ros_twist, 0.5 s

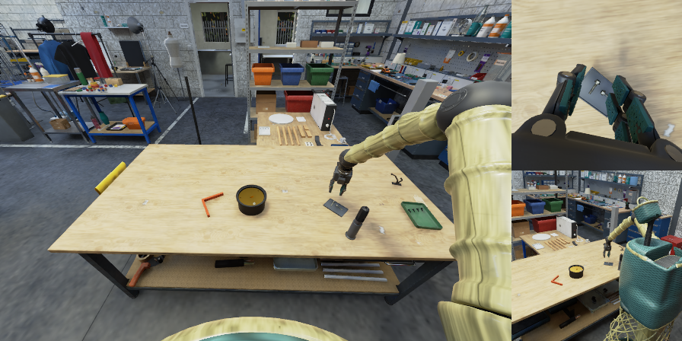R 882 -426 104, 14 -6 -99, -39 -92 0, 43. Base. Camera 137 2 806, 79 2 -61, 3 -100 0

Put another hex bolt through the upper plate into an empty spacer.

twist: {linear: {x: 0.011, y: -0.033, z: -0.083}, angular: {x: 0.11, y: 0.22, z: -0.38}}
gripper: {position: 0.043}
cmd_vel: {linear: {x: 0.000, y: 0.000}, angular: {z: 0.000}}
